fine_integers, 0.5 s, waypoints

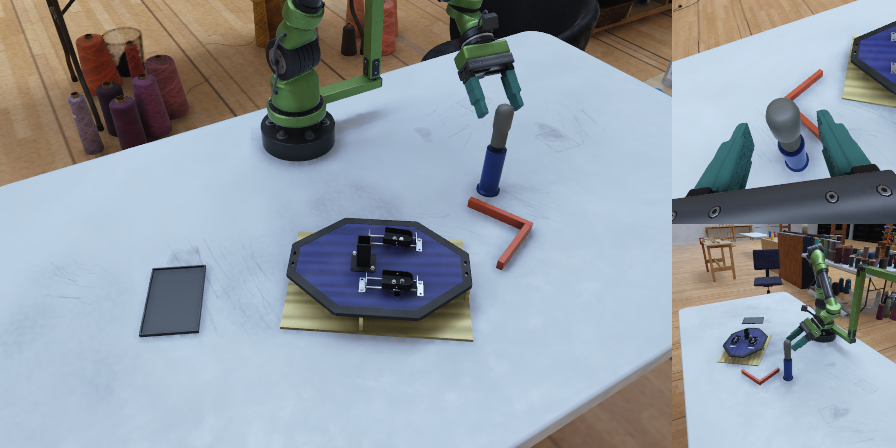R 342 263 188, 79 -15 -59, -19 -98 0, 64. Camera 1015 -469 768, -64 36 -68, 49 87 -1
34212,26274,18841,27145,-2546,13832,6414

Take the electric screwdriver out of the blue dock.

36099,25897,17345,27165,-2550,13826,6414
